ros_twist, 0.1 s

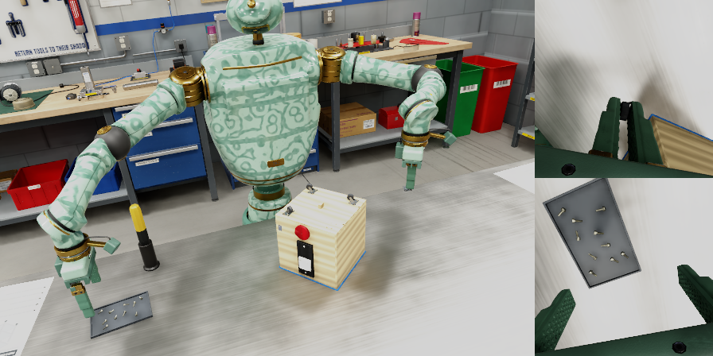R 532 -565 115, -1 -1 -100, 100 0 -1, 105. L 492 290 193, -1 0 -100, 79 -62 -1, 10. Base. Camera 1303 -293 730, -87 19 -46, 26 96 -9

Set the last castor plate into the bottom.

right_twist: {linear: {x: 0.000, y: 0.000, z: 0.000}, angular: {x: 0.00, y: 0.00, z: 0.00}}
right_gripper: {position: 0.105}
left_twist: {linear: {x: 0.071, y: -0.218, z: 0.030}, angular: {x: 0.01, y: -0.08, z: -0.59}}
left_gripper: {position: 0.000}
cmd_vel: {linear: {x: 0.000, y: 0.000}, angular: {z: 0.00}}
